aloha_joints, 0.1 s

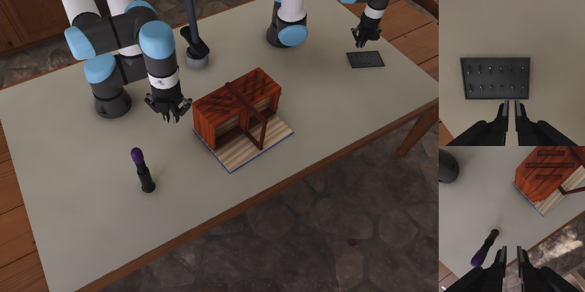R joints -5 -12 104 93 89 -146, 477 -317 322, 0 0 -100, 62 78 0, 17. L joints -62 -9 142 133 90 93, 327 642 76, 0 0 -100, -42 -91 0, 10. Camera 1093 -509 1119, -48 27 -83, 49 87 0
[-1.090, -0.151, 2.475, 2.330, 1.564, 1.620, 0.11, -0.082, -0.203, 1.822, 1.627, 1.562, -2.552, 0.20]

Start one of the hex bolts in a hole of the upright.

[-1.090, -0.119, 2.492, 2.378, 1.564, 1.620, 0.12, -0.082, -0.203, 1.822, 1.627, 1.562, -2.552, 0.20]
